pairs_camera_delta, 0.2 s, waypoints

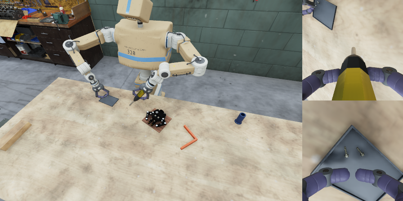R -398 -28 1267, 27 66 70, 94 -33 -5, 7, tips 0 -12 130, 0 11 131. L -99 -24 1060, -59 51 63, 81 42 41, 28, tips 0 24 130, 0 -20 130. Base. Camera 916, -5 -68 -73

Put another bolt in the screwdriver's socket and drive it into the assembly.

R: position x=-1 y=-2 z=+2 rotation rx=-6.2 ry=-17.2 rz=-15.8 grip=+1 thumb thumb_x=+0 thumb_y=+1 thumb_z=+1 index index_x=+0 index_y=+0 index_z=+0 | L: position x=+29 y=+16 z=-31 rotation rx=+0.0 ry=+6.4 rz=-5.8 grip=-15 thumb thumb_x=+0 thumb_y=-17 thumb_z=-8 index index_x=+0 index_y=+23 index_z=-14 | base forward=+0 left=+0 turn_left=+0.0
